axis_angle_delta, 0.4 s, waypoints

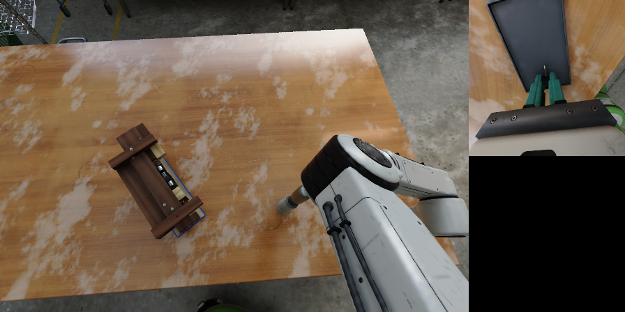R 689 -179 16, 0 0 -100, -66 -75 0, 14. Base. Head 20 68. Camera 496 214 705, 35 13 -93, 34 -94 0

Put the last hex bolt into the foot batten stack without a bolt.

position: 0.0 0.0 0.0; rotation: -0.06 -0.01 -1.00 0.9; gripper: 0.0
base: 0.0 0.0 0.0
